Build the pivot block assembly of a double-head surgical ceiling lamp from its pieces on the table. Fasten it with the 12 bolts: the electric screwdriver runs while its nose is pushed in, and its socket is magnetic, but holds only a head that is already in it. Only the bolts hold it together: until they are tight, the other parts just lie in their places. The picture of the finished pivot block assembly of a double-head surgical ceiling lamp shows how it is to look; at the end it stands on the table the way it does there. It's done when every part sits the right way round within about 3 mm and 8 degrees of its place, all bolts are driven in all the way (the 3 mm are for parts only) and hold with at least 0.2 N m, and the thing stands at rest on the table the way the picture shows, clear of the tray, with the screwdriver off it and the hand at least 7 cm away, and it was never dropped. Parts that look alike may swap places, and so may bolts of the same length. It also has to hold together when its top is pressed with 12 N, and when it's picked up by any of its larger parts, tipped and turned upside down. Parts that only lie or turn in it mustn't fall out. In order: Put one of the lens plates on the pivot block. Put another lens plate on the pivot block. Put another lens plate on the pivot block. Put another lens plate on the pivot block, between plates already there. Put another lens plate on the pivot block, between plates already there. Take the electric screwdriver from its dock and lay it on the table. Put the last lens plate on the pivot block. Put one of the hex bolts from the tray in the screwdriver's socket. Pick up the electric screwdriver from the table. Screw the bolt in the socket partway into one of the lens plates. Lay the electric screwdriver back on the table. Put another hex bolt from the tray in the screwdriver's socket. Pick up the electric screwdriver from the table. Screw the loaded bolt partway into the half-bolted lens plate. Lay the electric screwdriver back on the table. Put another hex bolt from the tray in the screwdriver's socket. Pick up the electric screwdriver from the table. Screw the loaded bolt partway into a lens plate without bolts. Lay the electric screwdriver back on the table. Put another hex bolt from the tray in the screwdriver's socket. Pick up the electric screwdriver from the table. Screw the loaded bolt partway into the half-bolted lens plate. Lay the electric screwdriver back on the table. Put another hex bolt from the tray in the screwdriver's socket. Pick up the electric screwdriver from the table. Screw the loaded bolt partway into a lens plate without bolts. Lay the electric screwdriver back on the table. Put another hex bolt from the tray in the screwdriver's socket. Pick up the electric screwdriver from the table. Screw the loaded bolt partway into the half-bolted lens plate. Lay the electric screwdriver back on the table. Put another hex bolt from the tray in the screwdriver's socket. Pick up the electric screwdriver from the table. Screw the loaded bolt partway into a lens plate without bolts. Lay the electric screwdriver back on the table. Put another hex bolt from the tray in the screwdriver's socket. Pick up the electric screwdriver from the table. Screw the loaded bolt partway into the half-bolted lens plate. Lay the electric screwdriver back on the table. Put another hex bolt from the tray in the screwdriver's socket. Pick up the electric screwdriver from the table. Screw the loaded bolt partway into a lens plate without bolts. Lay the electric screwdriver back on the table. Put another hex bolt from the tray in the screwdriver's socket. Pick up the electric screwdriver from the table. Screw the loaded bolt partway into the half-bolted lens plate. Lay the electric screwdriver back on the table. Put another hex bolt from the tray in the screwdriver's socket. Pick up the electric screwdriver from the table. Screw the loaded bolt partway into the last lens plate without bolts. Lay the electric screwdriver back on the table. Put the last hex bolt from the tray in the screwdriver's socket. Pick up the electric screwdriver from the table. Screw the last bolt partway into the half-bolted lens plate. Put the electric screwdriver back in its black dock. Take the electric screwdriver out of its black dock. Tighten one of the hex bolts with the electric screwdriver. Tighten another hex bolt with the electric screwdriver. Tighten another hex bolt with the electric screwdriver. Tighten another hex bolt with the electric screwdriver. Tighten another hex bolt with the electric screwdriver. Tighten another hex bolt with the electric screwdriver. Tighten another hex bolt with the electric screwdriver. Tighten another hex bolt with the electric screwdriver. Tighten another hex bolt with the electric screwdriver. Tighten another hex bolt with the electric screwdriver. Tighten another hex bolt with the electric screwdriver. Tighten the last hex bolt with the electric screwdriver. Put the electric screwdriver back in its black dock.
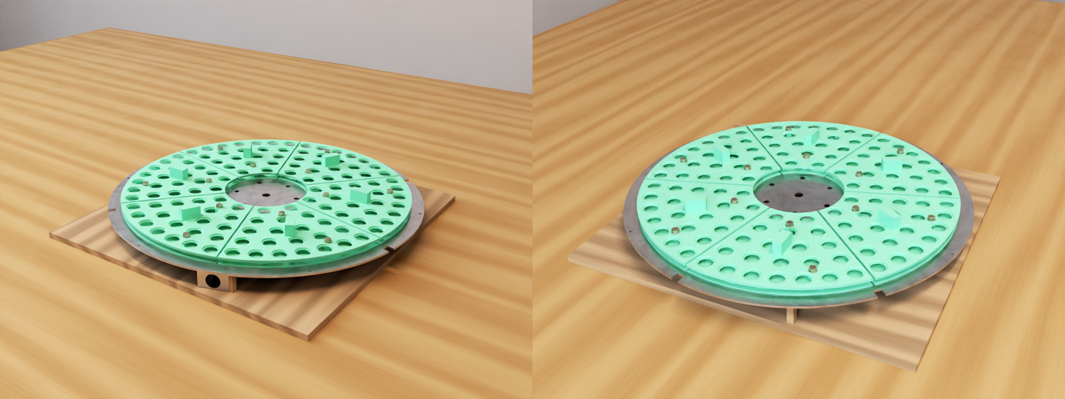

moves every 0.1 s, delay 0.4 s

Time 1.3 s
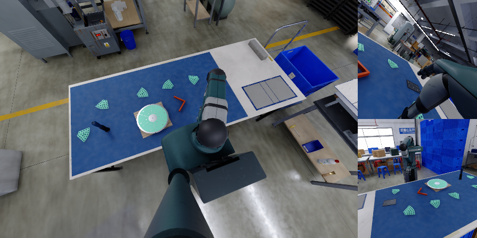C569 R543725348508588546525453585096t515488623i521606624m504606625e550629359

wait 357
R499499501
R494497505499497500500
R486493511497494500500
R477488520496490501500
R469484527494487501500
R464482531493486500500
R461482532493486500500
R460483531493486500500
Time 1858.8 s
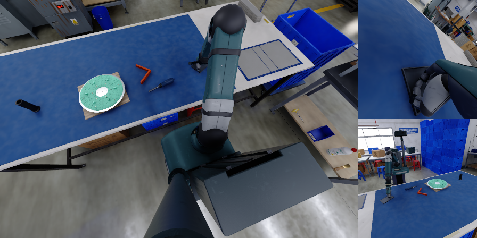C569 R537681425499600496508504600000t518540605i519553607m507545563e535556345

hold
R501498500
R501495500
R500493500t500503499
R500493500
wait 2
Rt500503498
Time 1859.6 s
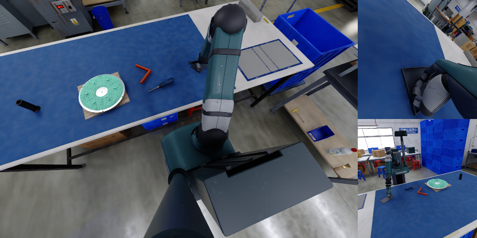C569 R538680425499600496508504600000t518540605i519553607m507545563e535556344

Ri501496498
hold
hold
hold
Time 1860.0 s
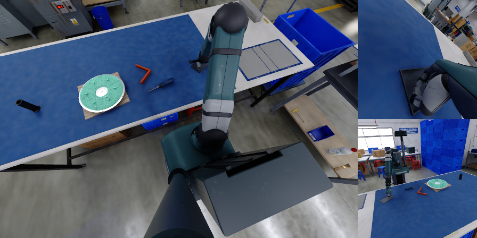C569 R538678425500600496508504600000t518540606i519553607m507545563e535555343

hold
hold
hold
hold
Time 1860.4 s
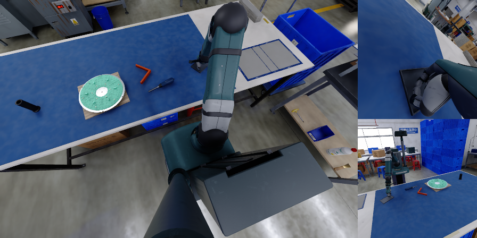C569 R538678425500600496508504600000t518540606i519553607m506545563e535555343

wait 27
R500497500
R499489500
R496479500500499500500t501503499
R485469498501498500500
R472467495501496501500
R458477494502494501500
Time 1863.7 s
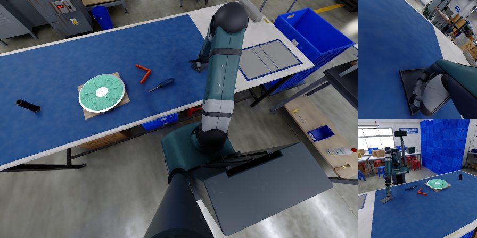C569 R538677425500600496508504600000t518540606i519553607m506545563e535555343

R449491493502492501500
R444499491502491502500
R443500488502491502500
R443499485502491502500
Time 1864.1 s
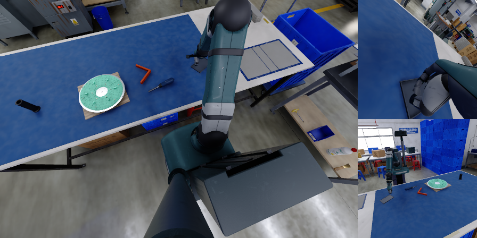C569 R530665424499600497504503600000t518540606i519553607m506545563e532548337

R443500483502491502500
R443499481502491503500
R445498478502491503500
R447498475502491503500
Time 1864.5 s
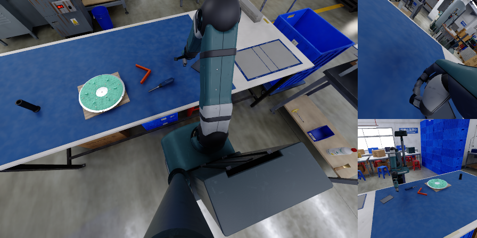C569 R507664420497600500491499600000t518540606i519553607m506545563e524545334

R447499472502491503500
R448500471501491503500
R448500469501490503500
R450501467501490503500
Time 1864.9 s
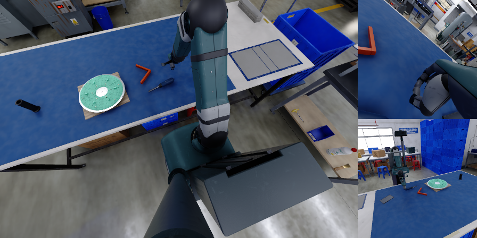C569 R485663412494600503478496597000t518540606i519553607m506545563e515544331

R451501464501490504500
R453500463501491504500
R456501464501491503500
R462508468500492503500
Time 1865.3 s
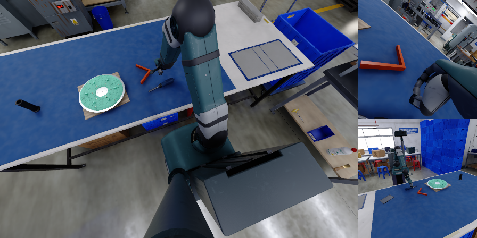C569 R464663400489599504465492593000t518540606i519553607m506545563e507543326

R470516474500494502500
R481524483500496502500
R490527490
R495523496
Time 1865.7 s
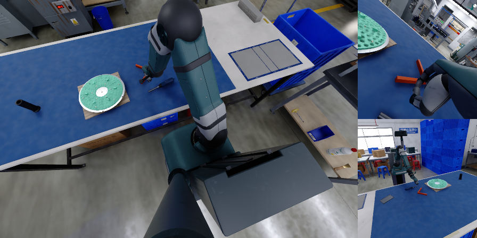C569 R445664386485599504453489588000t518540606i519553607m506545563e500542321

R498515499
R499507500
hold
hold
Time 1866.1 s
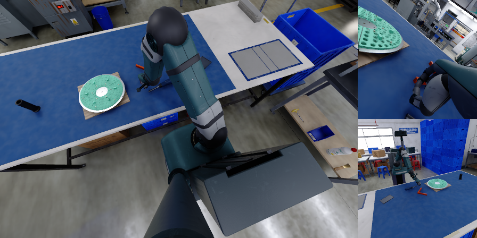C569 R439674380482598503449488585000t518540606i519553607m506545563e493547323

hold
hold
hold
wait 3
R501500499t500504498i501496497
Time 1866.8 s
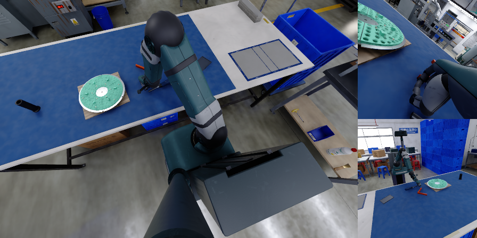C569 R438677380482598503449488585000t518540606i519553607m506545563e491550325

R502500497497500498500t500506497i501494496
R502500495495500496500
R502501493493501495500
R503503492492501495500
R504503492492501495500
R503502492492501494500
R503502491491501494500
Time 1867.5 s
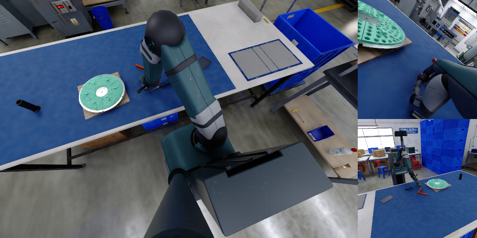C569 R439677379485599500449492586000t518540606i519553607m506545563e491549325

R503502491492501494500t501506497
R504502492492501494500
R504502493493502495500
R504502495494502496500
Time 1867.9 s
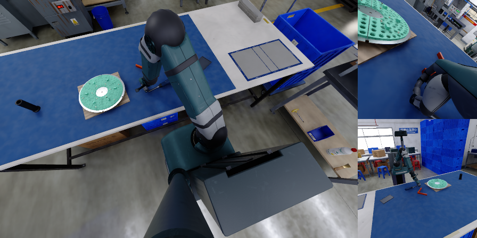C569 R440678375492599488450506586000t518540606i519553607m506545563e491549324

R504502498496501497500
R504501500
R503501501
R503500502
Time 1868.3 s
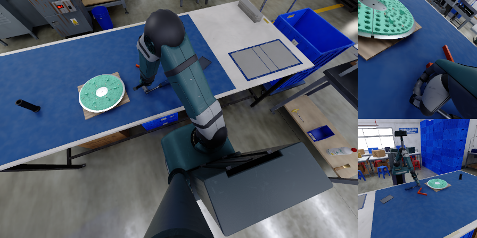C569 R442679371500597477453520586000t518540606i519553607m506545563e491549323

hold
R502500501500500500500
R501500500501500501500
R501500500505499504500
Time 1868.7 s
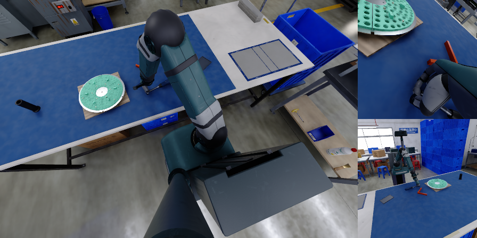C569 R444679370502596473454524586000t518540606i519553607m506545563e491549324

R501500500509498507500
R502500499512498509500
R502500499514498510500
R501500499514497510500
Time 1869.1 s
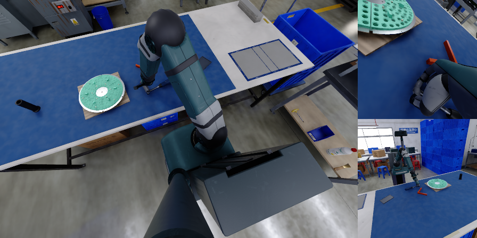C569 R444679371502597474454524586000t518540606i519553607m506545563e492549324

R501501499514497509500
R501501499514498509500t500506497
R501500499512498509500
R501500499509499506500
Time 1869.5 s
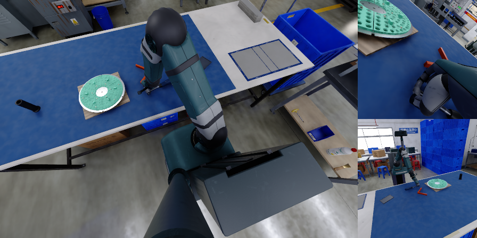C569 R444679371491599490450504587000t518540606i519553607m506545563e492548323

R501500499506499504500
R501500500502500501500
R501500500498500499500
R500500500497501498500
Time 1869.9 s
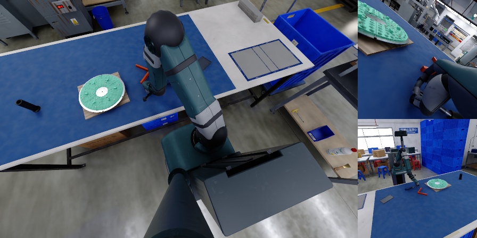C569 R444679372478597509448481583000t518540606i519553607m506545563e491550325

R500500500497501498500
R499500500
R498501499499500500500
R497501498
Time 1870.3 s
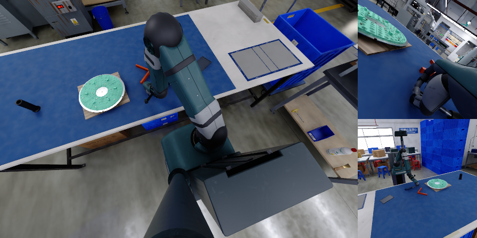C569 R445679372476596513448476582000t518540606i519553607m506545563e490551326

R497500498
R497499499
R497499499500499500500
hold
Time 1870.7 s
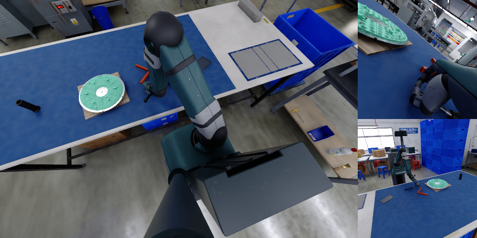C569 R444680372478597510448480583000t518541606i519553607m506545563e490550325

hold
hold
hold
hold
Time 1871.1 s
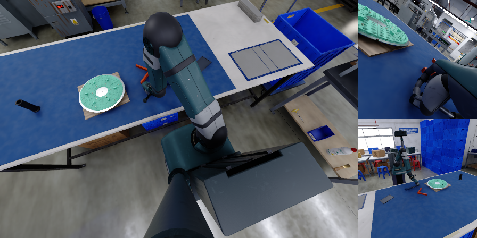C569 R443680371477597509448480583000t518541606i519553607m506545563e490551325

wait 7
R501500499
R505501495i501493496
R508501494
R508500498500501500500
R505500502
R501501504
R499501504
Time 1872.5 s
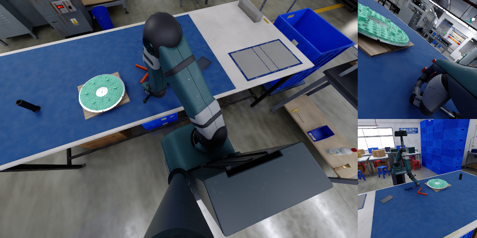C569 R444680370477597509447480583000t518540606i519553607m507545563e490550325

R498500504
R497499503
R496499500
R495500499
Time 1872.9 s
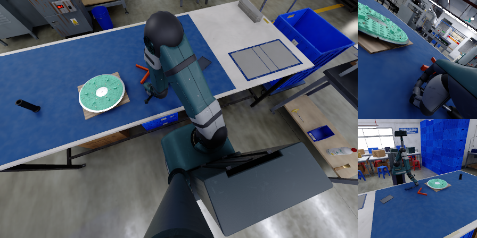C569 R446680370478597510448480583000t518540606i519553607m507545563e490550325

R495499502
R496499505
hold
hold
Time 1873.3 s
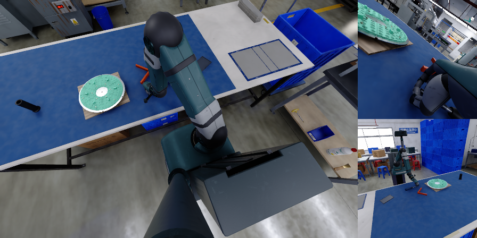C569 R444680371478597510448480583000t518540606i519553607m507545563e490551325

R500500500
hold
hold
hold
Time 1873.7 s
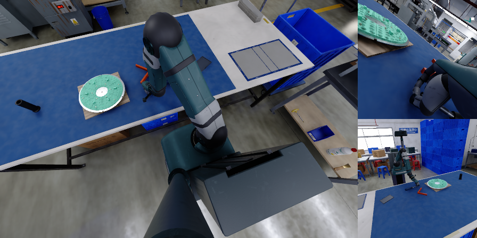C569 R443680372477597509448480583000t518540606i519553607m507545563e490551325

hold
hold
Rt499506497
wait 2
Rt500506497
R501500500501500501500
R503500500504500502500
R504500501505500502500
R504500501
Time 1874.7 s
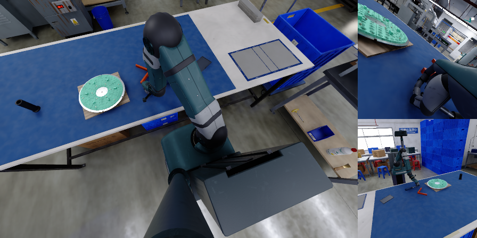C569 R443680372477597510448480583000t517540606i519553608m507545563e490551325

R503501500
R502501500
R501501501498500499500
R501500501494501496500
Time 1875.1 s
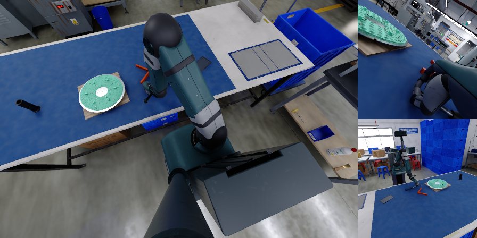C569 R444680373475596513448475582000t517540606i519553608m507545563e490552326

R500500501490502494500
R500499501487502492500
R499499502486502490500
R499499502485502490500
